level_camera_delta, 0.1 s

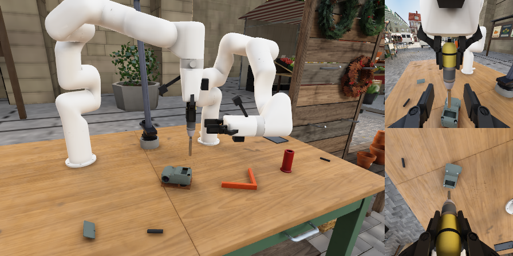R 0 194 703, 0 100 -1, -7 1 100, 31. L 75 239 707, -100 0 -7, -7 0 100, 54. Camera 480, 1 33 94, 100 -3 0

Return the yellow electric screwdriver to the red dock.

R500499500500500500469 L491501500500500500503
